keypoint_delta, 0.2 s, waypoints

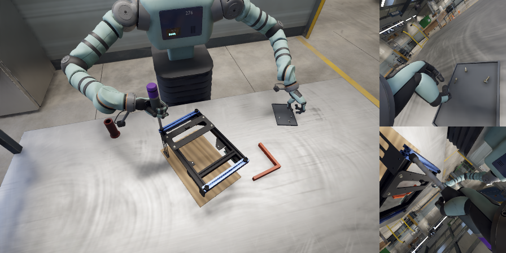R -91 487 456, 82 18 -54, 51 19 84, 0, tips 31 55 85, 16 28 61, 4 27 61. L 500 725 675, -1 98 -19, -73 12 68, 5, tips 14 -27 90, 15 -52 92, 6 -37 63. Base. Camera 744, -3 77 64, 100 4 0

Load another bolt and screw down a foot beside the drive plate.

R500505499500497500500497500t497504499i502509484m501512485 L499500500503499497497501503t500500500i500500500m500500500 B500499500
